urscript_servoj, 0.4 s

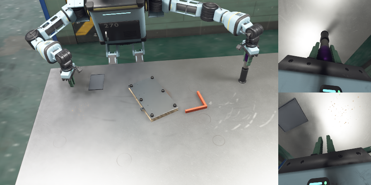R joints 89 55 -67 109 -104 95 -29, 476 -295 121, 0 0 -100, 98 -19 0, 14. L joints 101 72 -69 38 -98 91 -115, 430 754 158, 1 -1 -100, -99 -16 -1, 34. Torso joints 418. Base. Camera 1749 168 1287, -70 -4 -71, 2 100 -8
servoj([1.5567, 0.9676, -1.1725, 1.9015, -1.8085, 1.6589, -0.5142]) # right
rq_move(223) # right
servoj([1.7575, 1.2482, -1.2093, 0.6666, -1.7026, 1.5799, -2.0022]) # left
rq_move(176) # left
set_torso([0.418])
set_base([0.000, 0.000, 0.0000])

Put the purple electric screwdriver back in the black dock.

servoj([1.7577, 1.2486, -1.2119, 0.6701, -1.7093, 1.5780, -1.9988]) # left
rq_move(116) # left
set_base([0.000, 0.000, 0.0001])
